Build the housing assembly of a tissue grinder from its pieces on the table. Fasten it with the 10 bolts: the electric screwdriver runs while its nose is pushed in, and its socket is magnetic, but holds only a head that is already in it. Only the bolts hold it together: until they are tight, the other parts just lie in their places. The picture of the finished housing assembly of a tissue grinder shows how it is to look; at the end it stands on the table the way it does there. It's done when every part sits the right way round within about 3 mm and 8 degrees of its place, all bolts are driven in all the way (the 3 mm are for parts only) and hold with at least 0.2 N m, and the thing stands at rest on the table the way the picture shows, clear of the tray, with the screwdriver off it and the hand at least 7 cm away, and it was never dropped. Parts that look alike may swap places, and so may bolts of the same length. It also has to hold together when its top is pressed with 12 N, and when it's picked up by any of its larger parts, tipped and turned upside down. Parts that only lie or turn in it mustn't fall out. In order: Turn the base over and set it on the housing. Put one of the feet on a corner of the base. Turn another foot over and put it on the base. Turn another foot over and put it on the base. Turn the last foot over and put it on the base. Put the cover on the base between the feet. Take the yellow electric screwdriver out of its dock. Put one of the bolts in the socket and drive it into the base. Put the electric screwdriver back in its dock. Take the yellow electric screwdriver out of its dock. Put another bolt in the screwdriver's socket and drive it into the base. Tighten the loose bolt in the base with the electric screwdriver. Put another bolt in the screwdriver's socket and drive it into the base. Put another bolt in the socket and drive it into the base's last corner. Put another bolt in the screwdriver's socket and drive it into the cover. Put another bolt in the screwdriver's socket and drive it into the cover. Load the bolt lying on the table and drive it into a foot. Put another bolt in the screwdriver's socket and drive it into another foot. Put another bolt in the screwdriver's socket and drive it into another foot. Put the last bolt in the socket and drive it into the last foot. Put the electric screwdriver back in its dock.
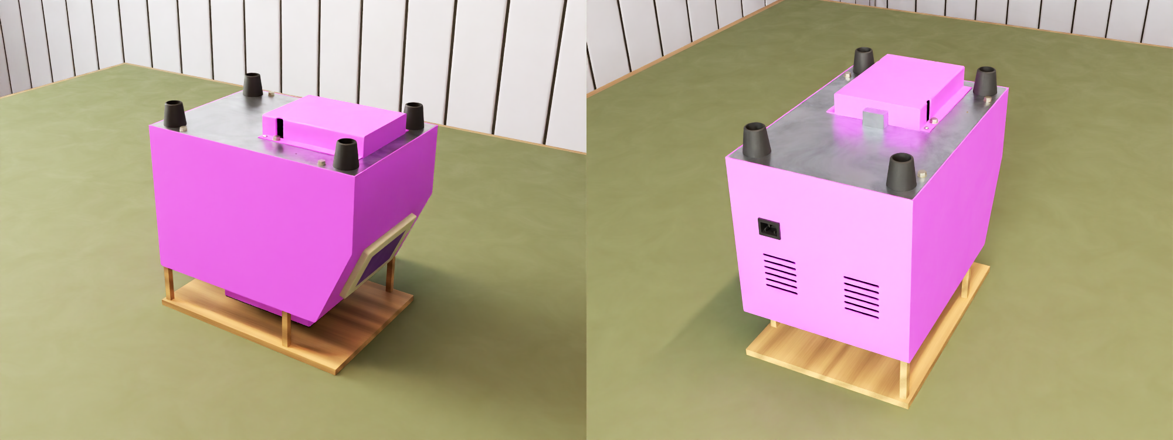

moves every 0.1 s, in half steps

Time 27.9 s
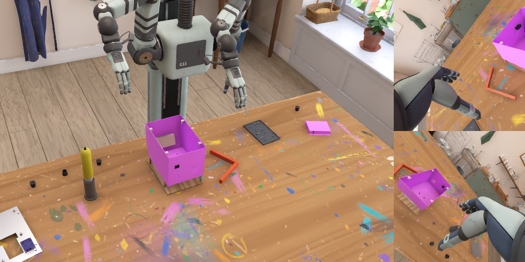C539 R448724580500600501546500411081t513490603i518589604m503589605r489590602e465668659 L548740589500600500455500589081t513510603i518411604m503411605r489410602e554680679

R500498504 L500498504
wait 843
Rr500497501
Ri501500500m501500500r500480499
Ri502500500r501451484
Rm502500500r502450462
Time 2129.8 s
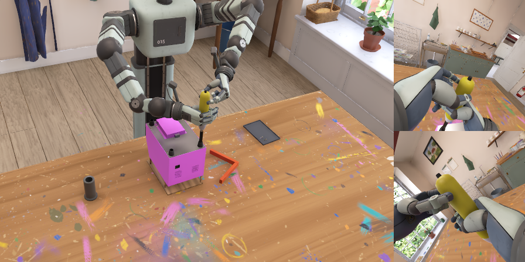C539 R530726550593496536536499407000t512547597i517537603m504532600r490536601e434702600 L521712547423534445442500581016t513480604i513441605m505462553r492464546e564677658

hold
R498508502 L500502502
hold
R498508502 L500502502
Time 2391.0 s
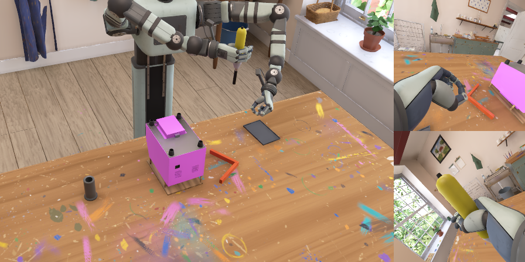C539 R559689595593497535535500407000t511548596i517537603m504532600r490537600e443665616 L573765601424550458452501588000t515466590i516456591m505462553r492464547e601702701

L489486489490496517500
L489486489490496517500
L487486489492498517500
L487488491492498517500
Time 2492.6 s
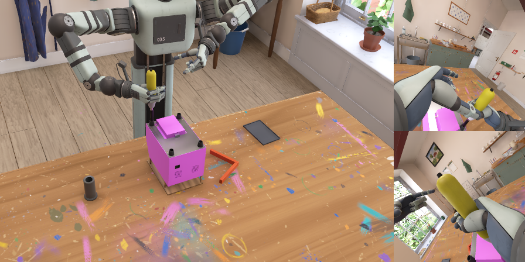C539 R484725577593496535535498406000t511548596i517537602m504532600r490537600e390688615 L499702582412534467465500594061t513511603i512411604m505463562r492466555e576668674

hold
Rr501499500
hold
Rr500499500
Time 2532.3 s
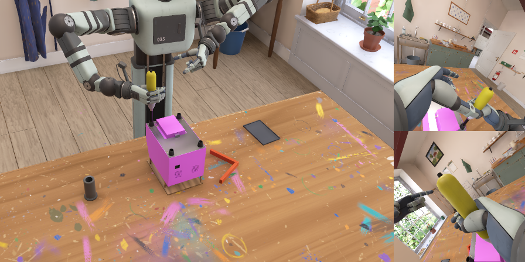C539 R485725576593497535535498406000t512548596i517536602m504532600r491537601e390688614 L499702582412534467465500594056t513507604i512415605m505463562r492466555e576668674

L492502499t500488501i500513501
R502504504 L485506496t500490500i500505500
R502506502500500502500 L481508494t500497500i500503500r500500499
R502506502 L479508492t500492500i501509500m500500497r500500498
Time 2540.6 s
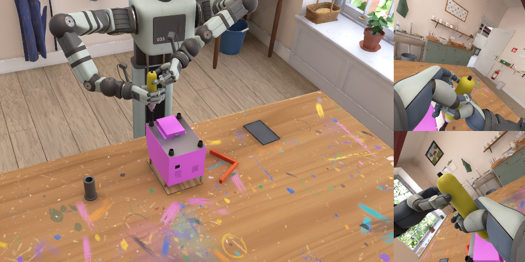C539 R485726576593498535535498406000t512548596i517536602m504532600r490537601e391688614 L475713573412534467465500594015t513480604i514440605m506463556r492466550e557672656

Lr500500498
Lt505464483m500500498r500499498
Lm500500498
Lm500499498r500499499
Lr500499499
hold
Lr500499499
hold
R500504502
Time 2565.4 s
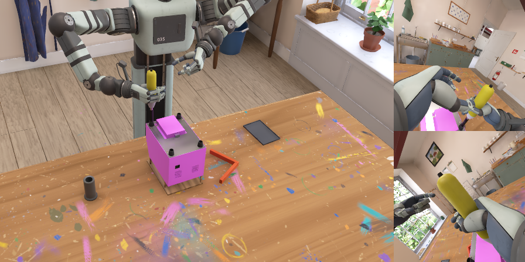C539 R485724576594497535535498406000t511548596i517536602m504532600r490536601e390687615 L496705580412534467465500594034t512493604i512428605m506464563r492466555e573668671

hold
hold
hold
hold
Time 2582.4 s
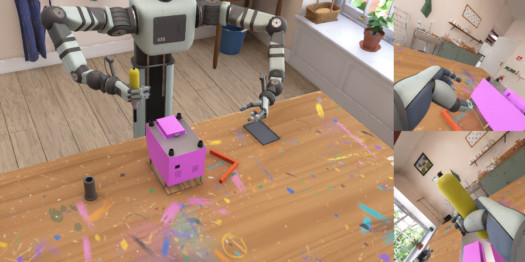C539 R470719563599498515515499401000t511548596i517536602m504532600r490536601e380687623 L566757590410524465463500593034t512493604i512429605m506464563r492466555e599709689

R432536451498526500500 L564466537506508483500
R433540453498526500500 L565472539506510483500
R435540453500528502500 L565470539504510485500
R435540453500528502500 L565470539504508485500
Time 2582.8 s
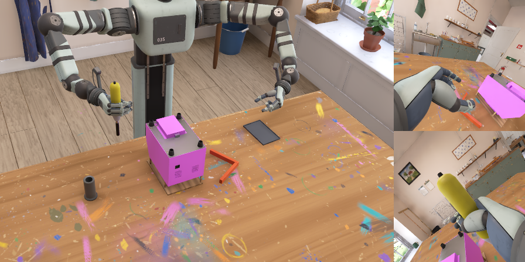C539 R455728552600498495495498400000t511548596i517536602m504532600r490536601e377693624 L580751598411536472470500595034t512493604i512429605m506464563r492466555e600702697

R435540455500526502500 L565468539504508483500
R433540455500526500500 L562468538504508483500
R433540453500528500500 L560470538504508483500
R435540453500528502500 L560470538504510483500
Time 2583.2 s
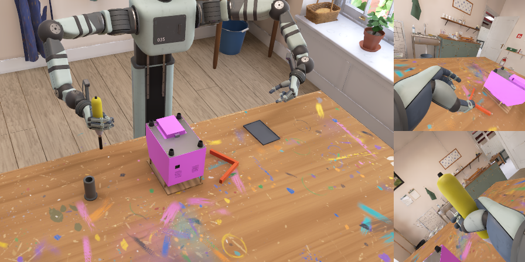C539 R441738540597498475475499403000t511548596i517536602m504532600r490536601e377700622 L594745606415548478475500597034t512493604i512429605m506464563r492466555e601697703

R435540453500526502500 L563470540504510481500
R439536454498526502500 L558472538504508483500
R447532459500524502500 L550474533502506486500
R461524470500518500500 L539478526501506490500
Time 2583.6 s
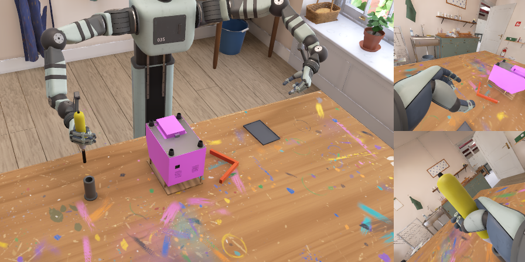C539 R427746529591498458458498409000t511548596i517536602m504532600r490536601e380706619 L607739614420558484481501598034t512493604i512429605m506464563r492466555e600693704

R474516481500512500500 L526486519501504494500
R487506489 L513492511502502496500
R496498498500504502500
R498496502500502502500
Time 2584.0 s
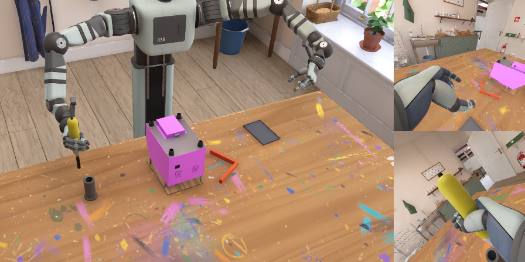C539 R423749526588498453453498412000t511548596i517536602m504532600r490536601e381708617 L611738616422561486483500598034t512493604i512429605m506464563r492466555e600693704

L498498504
hold
hold
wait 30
R502496500
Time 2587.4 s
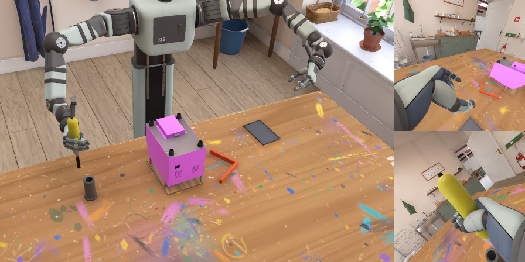C539 R423749526588498453453498412000t511548596i517536602m504532600r490536601e381708617 L611737616422561486483500598034t512493604i512429605m506464563r492466555e600693704

R508498495
R517498488
R526500479
R531500474
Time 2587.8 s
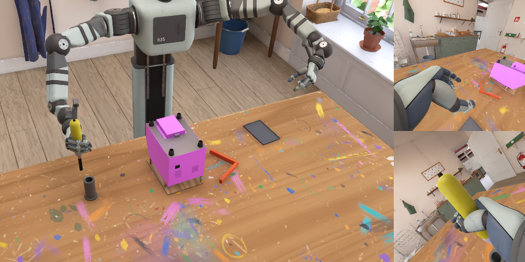C539 R427749523588498453453498412000t511548596i517536602m504532600r490536601e385709615 L611737616422561486483500598034t512493604i512429605m506464563r492466555e600693704

R533500474
R528504477i498485491
R520512482
R513528489
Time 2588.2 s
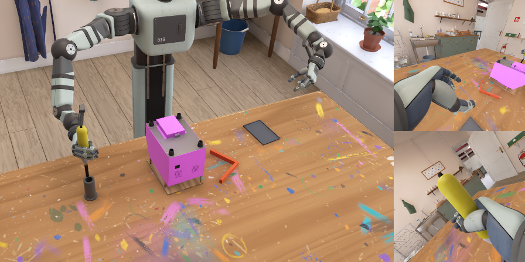C539 R433751517588498453453498412000t511548596i517536602m504532600r490536601e391712610 L611738616422561486483500598034t512493604i512429605m506464563r492466555e600693704

R506544497
R500554502i498486492
R500558504
R500552504
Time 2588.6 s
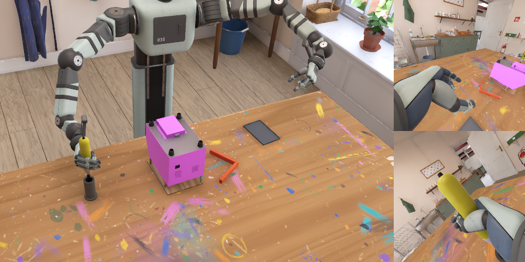C539 R434763516588498453453498412000t511548596i517536602m504532600r490536601e396722608 L611737616422561486483500598034t512493604i512429605m506464563r492466555e600693704

R500538502
R500526502
R500516502
R498510502
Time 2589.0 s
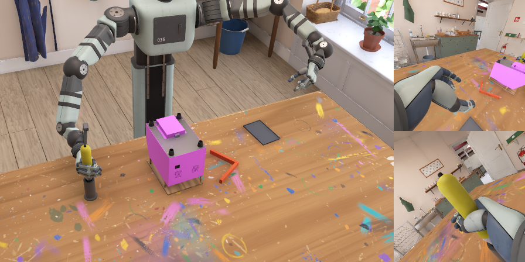C539 R434770516588498453453498412000t511548596i517536602m504532600r490536601e400729608 L611738616422561486483500598034t512493604i512429605m506464563r492466555e600693704

R498506502
hold
hold
hold
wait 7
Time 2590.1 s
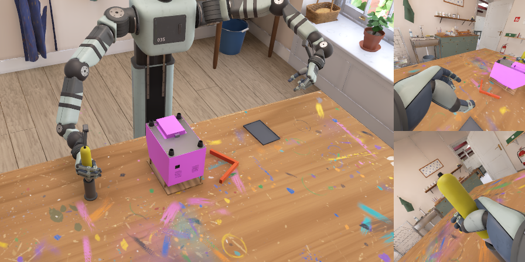C539 R434771516588498453453498412000t511548596i517536602m504532600r490536601e400730609 L611738616422561486483500598034t512493604i512429605m506464563r492466555e600693704

Ri498485491
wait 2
R500498504
R500500504i498486492
R500504504
R500504502
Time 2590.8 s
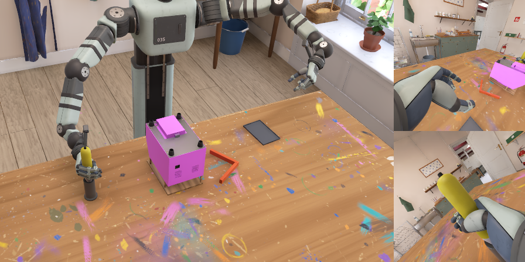C539 R434772516588498453453498412000t511548596i517536602m504532600r490536601e401731609 L611738616422561486483500598034t512493604i512429605m506464563r492466555e600693704

R498502502
R498502502500500500500t503511494i499489495r501498499
Rt501503499i499497499r500499500
Rt500499500i500500499m500501500r500501500
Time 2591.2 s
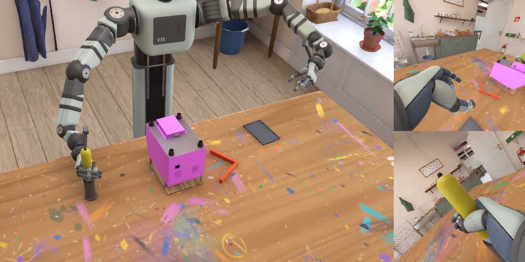C539 R434773516588498453453498412000t511548596i517537603m504531600r490536601e401733609 L611737616422561486483500598034t512493604i512429605m506464563r492466555e600693704

Ri500500499
Rt500499500i500501500m500502501r500501500
Rt500498501i500502501m500503501r500501500
Rt500495502i501506502m500506502r500504500
Rt500484506i501515503m500510503r499510500
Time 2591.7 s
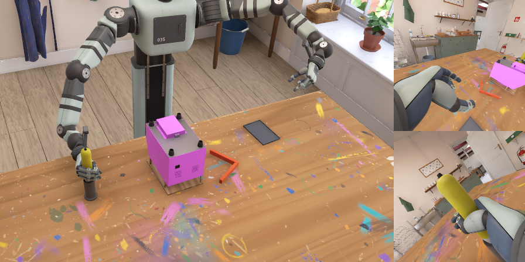C539 R434773516588498453453498412000t512547596i517536601m504531598r490539601e401733609 L611738616422561486483500598034t512493604i512429605m506464563r492466555e600693704

Rt500471508i502521503m499519505r500517500
Rt501459509i502530504m499523507r500520500
Rt503449507i500538504m499526508r500517501
Rt504437504i499544504m499531510r500512501
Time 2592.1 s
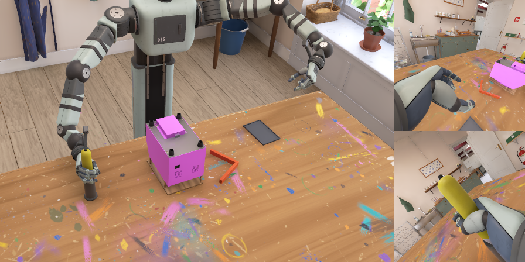C539 R434773516588498453453498412000t512545596i518543599m504537596r489560602e401733609 L611738616422561486483500598034t512493604i512429605m506464563r492466555e600693704

Rt503434501i500532505m499533509r500511501
Rt500481498i499509501m500518502r500511500
Rt498504502i500502502m500515500r500511500
Rt498508504i500505502m500513500r500511500
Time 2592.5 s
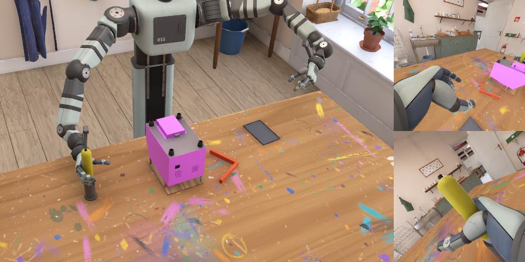C539 R434773516588498453453498412072t514490602i517578605m503572605r489574602e401732609 L611738616422561486483500598034t512493604i512429605m506464563r492466555e600693704

Rt500501501i500507501m500513500r500511500
Rt500497500i500506500m500510500r500509500
Ri500504500
Rt499500500
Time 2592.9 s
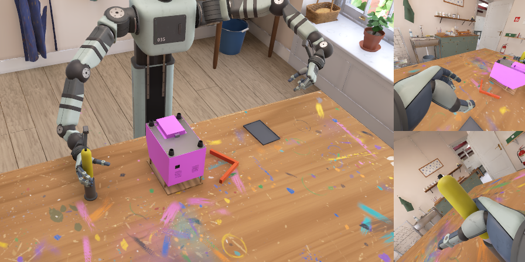C539 R434773516588499453453498412081t513490604i518586605m503586605r489586603e401732609 L611738616422561486483500598034t512493604i512429605m506464563r492466555e600693704

hold
hold
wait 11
R498498504
R493498507
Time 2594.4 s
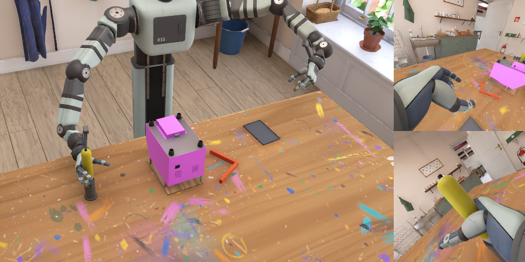C539 R434773516588499453453498412081t513492604i517585606m503587605r489587603e401732609 L611738616422561486483500598034t512493604i512429605m506464563r492466555e600693704

R479498512
R464498522
R445498532
R434496537
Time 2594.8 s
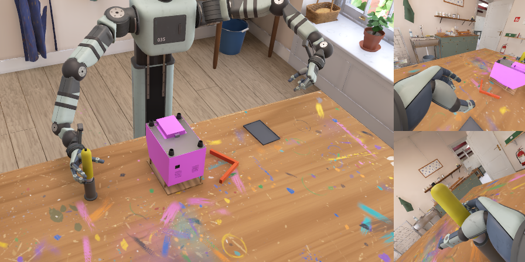C539 R426773520588499453453498412081t513492604i517585606m503587605r489587603e396731611 L611738616422561486483500598034t512493604i512429605m506464563r492466555e600693704

R434498539
R438498537
R455498527
R472498517
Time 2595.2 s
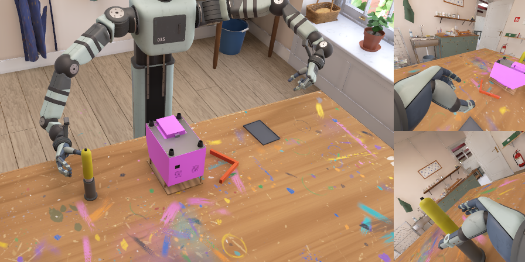C539 R414773527588499453453498412081t513492604i517585606m503587605r489587603e389730615 L611737616422561486483500598034t512493604i512429605m506464563r492466555e600693704

R487498509
hold
hold
hold
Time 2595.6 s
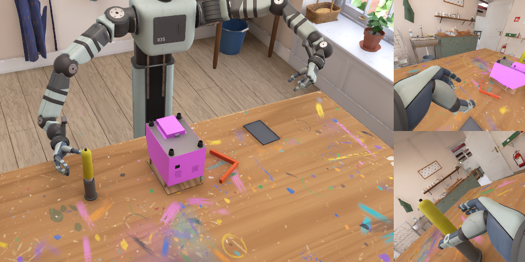C539 R412773528588499453453498412081t513492604i517585606m503587605r489587603e389730615 L611738616422561486483500598034t512493604i512429605m506464563r492466555e600693704

hold
hold
hold
hold
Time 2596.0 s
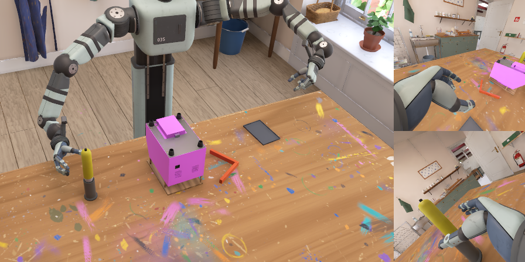C539 R412773528588499453453498412081t513492604i517585606m503587605r489587603e389730615 L611737616422561486483500598034t512493604i512429605m506464563r492466555e600693704

hold
hold
hold
hold
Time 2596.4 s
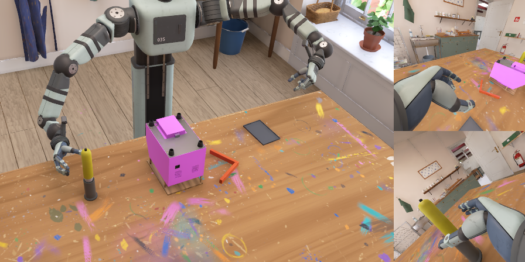C539 R412773528588499453453498412081t513492604i517585606m503587605r489587603e389730615 L611737616422561486483500598034t512493604i512429605m506464563r492466555e600693704

done
